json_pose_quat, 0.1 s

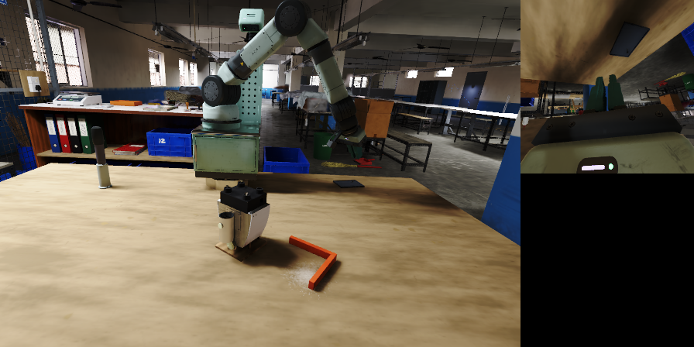R 69 512 168, -37 48 -80, -79 -61 0, 10. Camera 1076 125 413, -95 1 -32, 0 100 4
{"arm": {"position": [0.069, 0.512, 0.168], "rotation": [0.139, -0.851, 0.417, 0.287], "gripper": 0.010}}

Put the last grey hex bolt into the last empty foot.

{"arm": {"position": [0.025, 0.534, 0.145], "rotation": [0.121, -0.870, 0.402, 0.259]}}
